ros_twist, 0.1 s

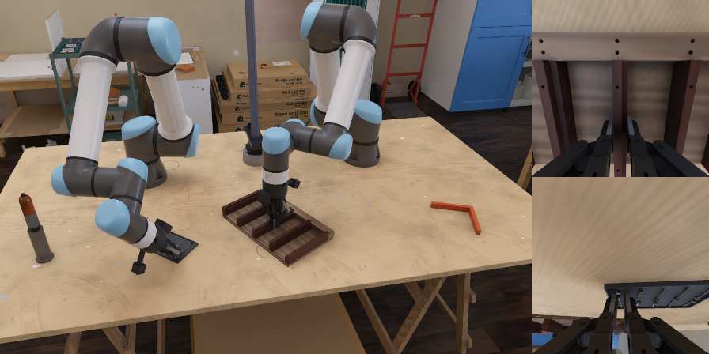R 517 -327 790, -41 43 -80, -72 -69 0, 10. L 436 -21 798, 0 0 -100, 87 50 0, 15. Camera 1469 -268 1615, -83 18 -53, 20 98 1

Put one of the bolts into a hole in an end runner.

right_twist: {linear: {x: -0.004, y: -0.004, z: 0.002}, angular: {x: 0.00, y: 0.00, z: 0.00}}
right_gripper: {position: 0.010}
left_twist: {linear: {x: 0.000, y: 0.000, z: 0.000}, angular: {x: 0.00, y: 0.00, z: 0.00}}
left_gripper: {position: 0.000}
